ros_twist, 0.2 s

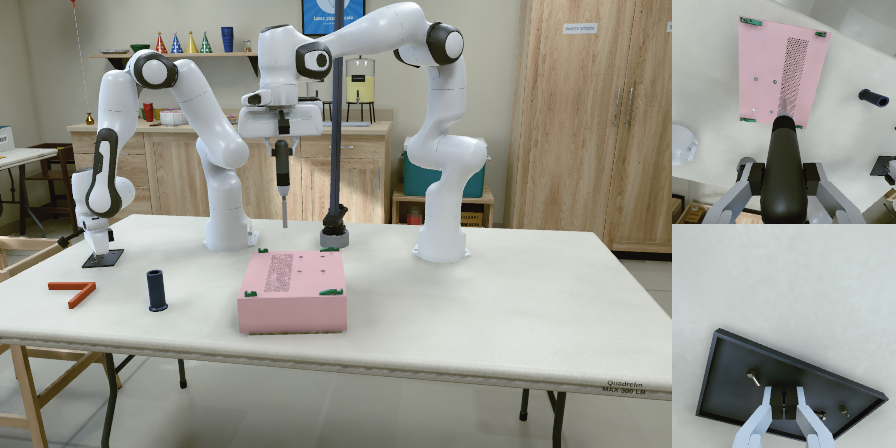R 262 -725 15, 0 0 -100, -72 -69 0, 2. L 479 -40 402, 2 1 -100, 35 -94 -1, 32. Camera 1748 316 617, -94 -17 -29, -17 99 -1

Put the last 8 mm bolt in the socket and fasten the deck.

right_twist: {linear: {x: 0.005, y: 0.008, z: 0.045}, angular: {x: 0.02, y: 0.00, z: 0.00}}
right_gripper: {position: 0.000}
left_twist: {linear: {x: 0.000, y: 0.000, z: 0.000}, angular: {x: 0.00, y: 0.00, z: 0.00}}
left_gripper: {position: 0.000}
